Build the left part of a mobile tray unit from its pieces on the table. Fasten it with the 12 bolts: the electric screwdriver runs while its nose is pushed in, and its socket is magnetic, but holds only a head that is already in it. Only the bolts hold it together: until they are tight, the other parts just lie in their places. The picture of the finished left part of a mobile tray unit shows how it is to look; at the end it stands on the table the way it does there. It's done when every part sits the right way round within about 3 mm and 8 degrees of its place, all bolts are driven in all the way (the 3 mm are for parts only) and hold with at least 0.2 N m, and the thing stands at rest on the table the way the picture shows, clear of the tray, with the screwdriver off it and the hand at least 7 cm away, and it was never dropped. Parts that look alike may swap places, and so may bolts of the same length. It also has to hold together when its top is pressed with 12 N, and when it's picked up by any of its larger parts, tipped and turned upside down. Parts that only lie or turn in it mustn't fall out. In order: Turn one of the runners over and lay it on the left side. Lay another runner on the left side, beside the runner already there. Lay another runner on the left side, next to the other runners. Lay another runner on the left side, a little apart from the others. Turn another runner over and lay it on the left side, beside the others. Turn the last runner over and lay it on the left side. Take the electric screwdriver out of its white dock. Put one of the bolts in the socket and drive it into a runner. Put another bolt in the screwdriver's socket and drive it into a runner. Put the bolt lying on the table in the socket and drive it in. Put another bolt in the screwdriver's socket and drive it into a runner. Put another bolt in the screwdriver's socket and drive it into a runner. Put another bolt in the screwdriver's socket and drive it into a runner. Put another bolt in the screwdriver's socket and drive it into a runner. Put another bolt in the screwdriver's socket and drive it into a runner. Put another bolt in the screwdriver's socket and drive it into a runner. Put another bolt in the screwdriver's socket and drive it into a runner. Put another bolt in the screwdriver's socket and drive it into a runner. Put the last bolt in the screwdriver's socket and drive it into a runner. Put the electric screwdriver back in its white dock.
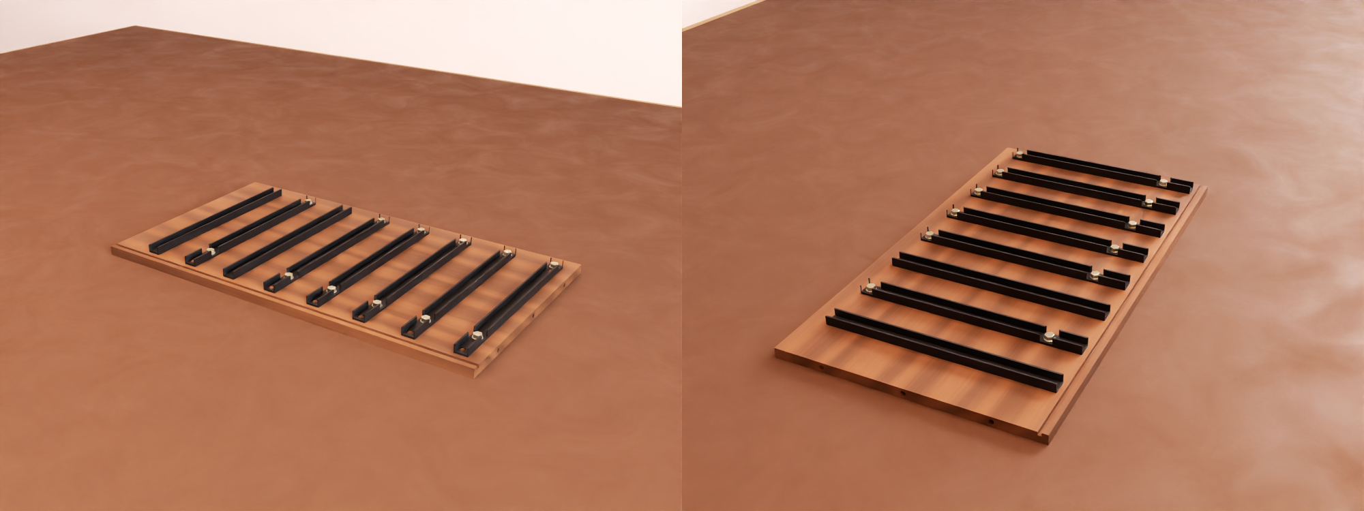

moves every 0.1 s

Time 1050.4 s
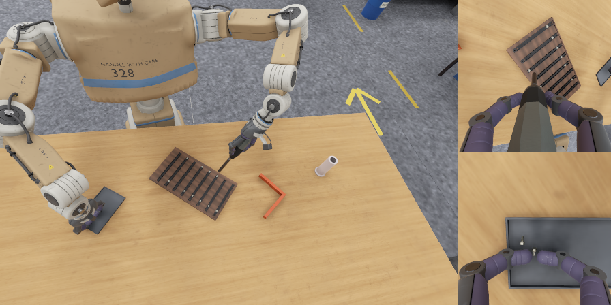C560 R409719297488599505547501588005t500489630i500511630e386626330 L531675349462590480420457457023t500519645i500479646e563598419

Rt500500501
Ri500501501
L499498501
hold
Rt500499501
hold
hold
Ri500501502
Rt500499502
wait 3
Rt500500501i500500501
Rt500504500i500495500
hold
Rt500504500i500495500
Rt500499500i500499500
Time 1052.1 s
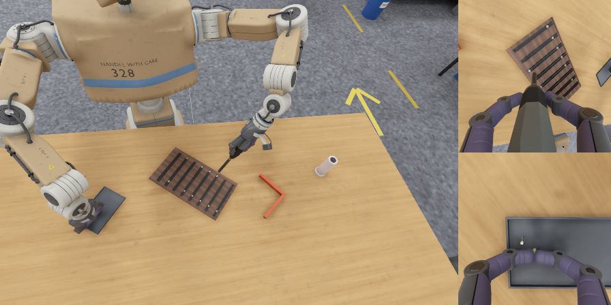C560 R409719297488599505547501588000t500493630i500507630e386626330 L531675349462590480420457457023t500519645i500479646e563599419

Rt500501499i500496498
R498501502t500503498i500494497
Ri500495497
hold
R498498502
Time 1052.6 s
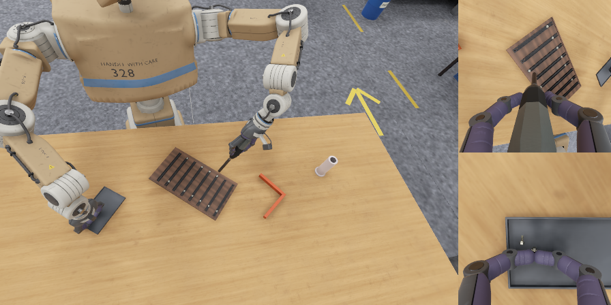C560 R409719297488599505547501588000t500492629i500506630e386626330 L531675349462590480420457457023t500519645i500479646e563599419

R498494502
R498491502
R498490502
R498492502
R499495502
